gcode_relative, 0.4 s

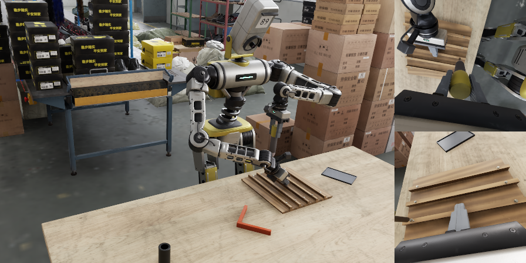R 400 68 37, -1 70 -71, 100 2 0, 0. L 283 66 231, 0 -4 -100, -100 2 0, 36. Base. Camera 1486 -1018 897, -80 45 -39, 47 88 5

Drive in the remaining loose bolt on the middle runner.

T1 G91 G1 X0.0 Y0.0 Z0.0 A0.0 B0.0 C0.0 S0.1
T2 G91 G1 X-0.4 Y0.0 Z-6.0 A0.0 B0.0 C0.0 S0.1
